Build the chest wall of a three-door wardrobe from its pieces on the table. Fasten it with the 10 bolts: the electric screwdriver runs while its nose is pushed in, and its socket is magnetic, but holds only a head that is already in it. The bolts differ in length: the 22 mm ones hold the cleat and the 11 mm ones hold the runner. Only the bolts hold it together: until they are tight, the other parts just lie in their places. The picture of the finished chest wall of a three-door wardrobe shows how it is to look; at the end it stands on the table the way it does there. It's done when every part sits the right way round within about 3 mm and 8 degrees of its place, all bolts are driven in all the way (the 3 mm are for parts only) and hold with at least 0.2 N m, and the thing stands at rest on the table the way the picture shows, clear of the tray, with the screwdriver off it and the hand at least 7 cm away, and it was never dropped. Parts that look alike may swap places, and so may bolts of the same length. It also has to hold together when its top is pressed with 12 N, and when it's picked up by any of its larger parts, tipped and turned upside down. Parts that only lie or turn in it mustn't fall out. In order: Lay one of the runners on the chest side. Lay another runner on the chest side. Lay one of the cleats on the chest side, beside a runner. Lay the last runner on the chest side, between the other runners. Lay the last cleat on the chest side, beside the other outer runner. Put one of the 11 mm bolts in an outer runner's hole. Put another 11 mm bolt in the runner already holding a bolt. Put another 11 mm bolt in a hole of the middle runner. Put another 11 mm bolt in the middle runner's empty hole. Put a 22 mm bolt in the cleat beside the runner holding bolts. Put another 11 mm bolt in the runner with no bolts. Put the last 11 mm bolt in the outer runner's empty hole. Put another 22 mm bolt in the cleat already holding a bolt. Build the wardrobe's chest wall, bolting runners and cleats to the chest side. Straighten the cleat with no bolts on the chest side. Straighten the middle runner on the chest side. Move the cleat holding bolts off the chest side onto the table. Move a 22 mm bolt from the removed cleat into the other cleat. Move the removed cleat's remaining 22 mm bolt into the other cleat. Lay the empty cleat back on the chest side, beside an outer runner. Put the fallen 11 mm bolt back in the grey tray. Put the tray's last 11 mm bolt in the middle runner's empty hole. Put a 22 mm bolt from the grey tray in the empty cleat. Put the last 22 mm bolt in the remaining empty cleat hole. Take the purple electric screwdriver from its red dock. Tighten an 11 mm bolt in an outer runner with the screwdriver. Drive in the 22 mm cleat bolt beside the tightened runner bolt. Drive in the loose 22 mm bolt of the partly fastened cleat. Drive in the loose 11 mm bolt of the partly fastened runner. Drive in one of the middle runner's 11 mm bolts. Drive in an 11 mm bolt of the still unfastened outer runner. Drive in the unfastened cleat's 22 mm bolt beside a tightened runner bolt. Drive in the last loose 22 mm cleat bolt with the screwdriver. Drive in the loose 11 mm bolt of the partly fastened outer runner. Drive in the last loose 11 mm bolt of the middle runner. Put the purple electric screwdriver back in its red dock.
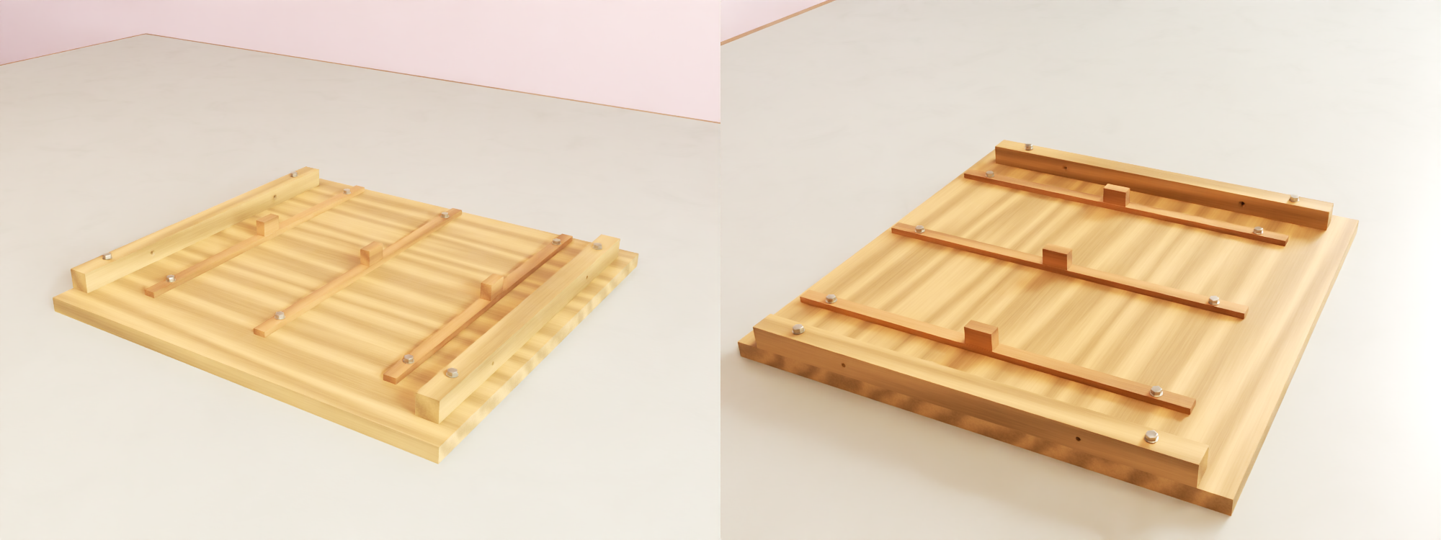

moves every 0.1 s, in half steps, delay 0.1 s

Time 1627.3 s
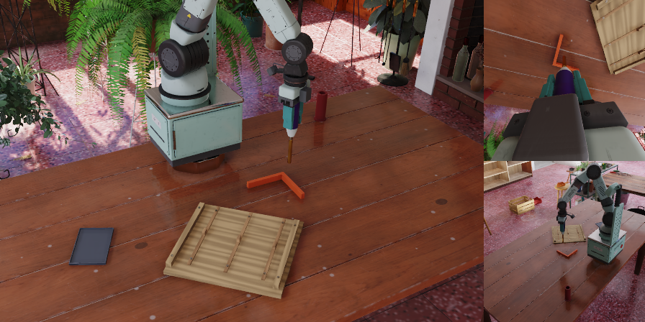C532 R540705627500600499442499419035e488586646

R545480603500512500500
R546480609500512500500
R544480611502512500500
R540480611502512500500
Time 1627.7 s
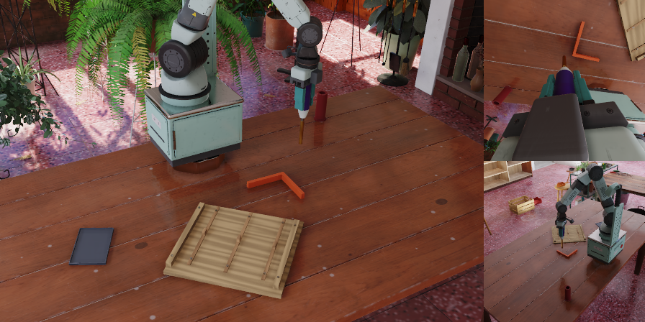C532 R550701649500600499434499425035e491586654

R536484608500512498500
R532490608500512498500
R530492608502510500500
R532492614502510500500
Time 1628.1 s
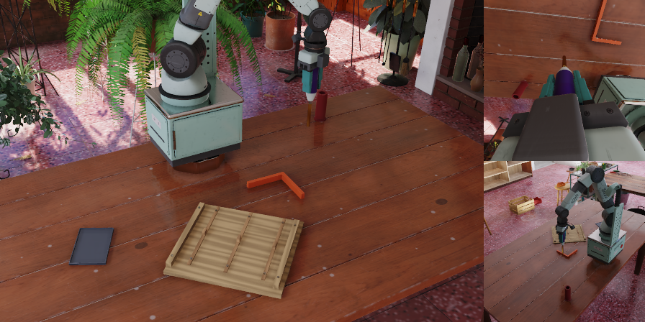C532 R557698672500600499428500431035e495586662

R532490610500510500500
R532492610500508500500
R532492610500508500500
R530494608500508500500
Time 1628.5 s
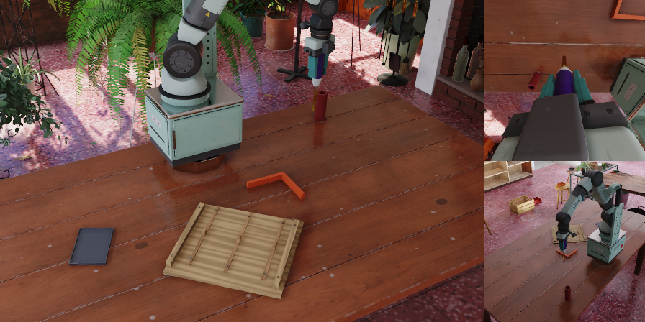C532 R564697695500600499423499436035e502590671

R528496608502508500500
R526498610502508500500
R528498614500508498500
R530500614500508498500
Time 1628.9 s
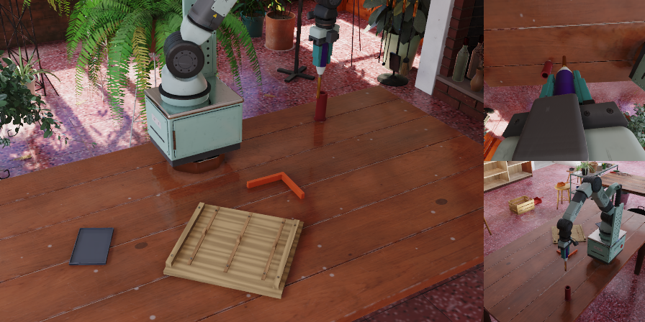C532 R570696719500600499420499440035e509595681

R530506612500508500500
R529516602502508500500
R524530581502506500500
R515550541
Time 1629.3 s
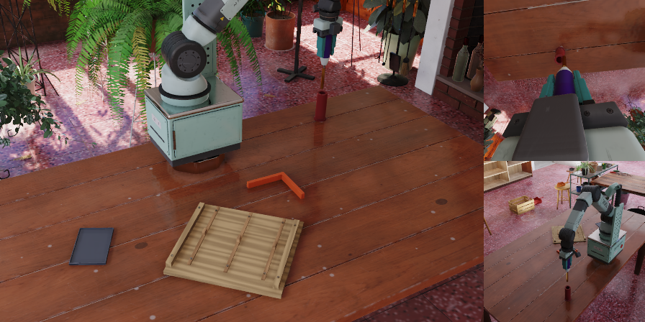C532 R576699741500600499416500445035e517605694

R507566514500502498500
R502574500
R500570500500500500500
R502568500
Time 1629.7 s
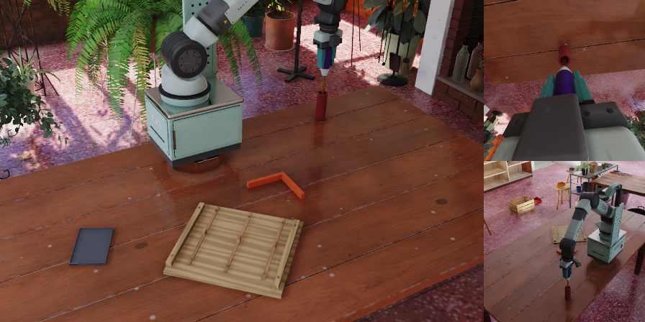C532 R577713745501600499416500446035e522613699

R502560502
R502544502
R502526500
R500510500
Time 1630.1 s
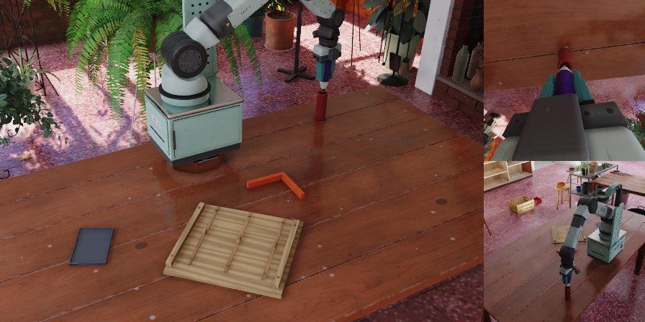C532 R578724745500600499416500446035e526619702

hold
hold
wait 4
R500500500
R500504500
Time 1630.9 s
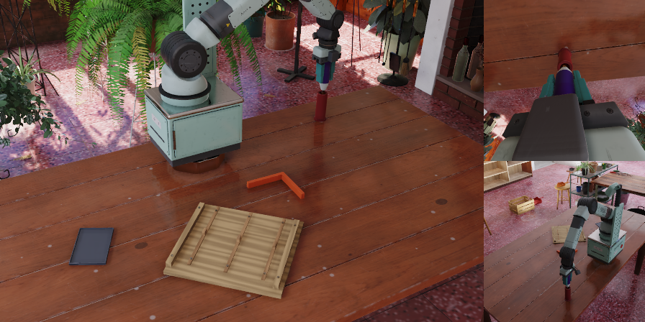C532 R578725745500600499416500446035e526620702

R500512500
R498518500
R498520500
R500518500
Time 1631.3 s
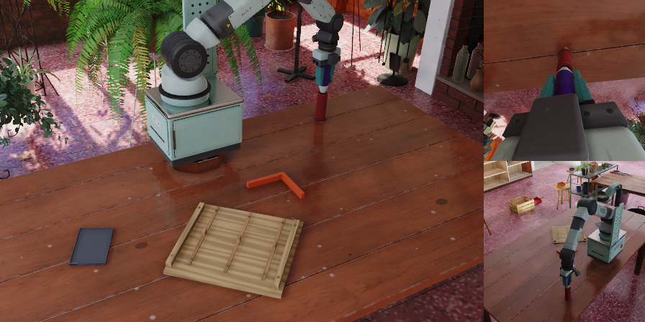C532 R577729745500600499416500446035e527621703

R502516500
R500512500
R502510500
hold
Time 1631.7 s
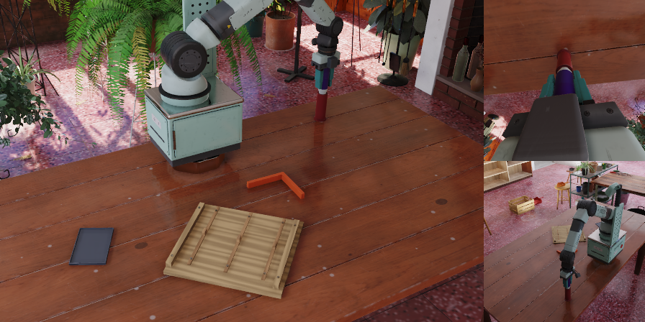C532 R577731745499600499416499446035e528623703

R502504500
R502502500
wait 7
Re491498515
hold
hold
R502502500500500498520
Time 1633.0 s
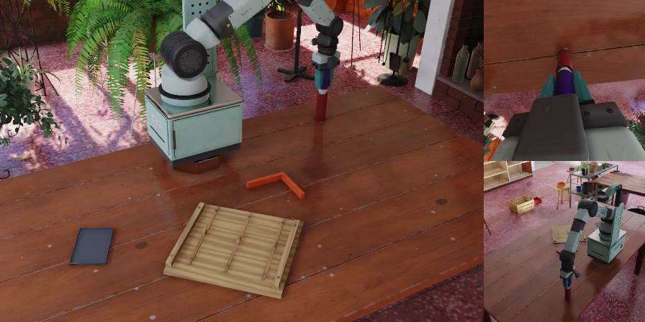C532 R577731745500600499416499446035e527623705

hold
hold
hold
hold
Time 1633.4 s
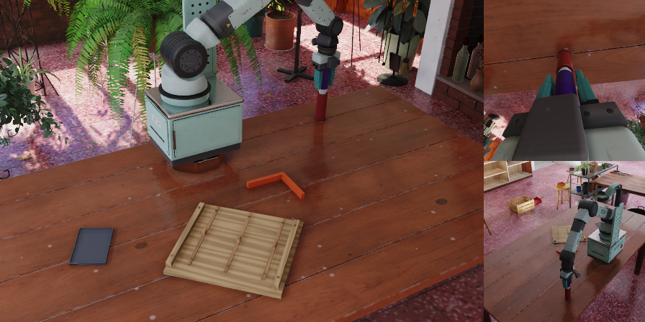C532 R578731745500600499416500446051e527623705

hold
R500500500
R500492500
R500478500
R498458500
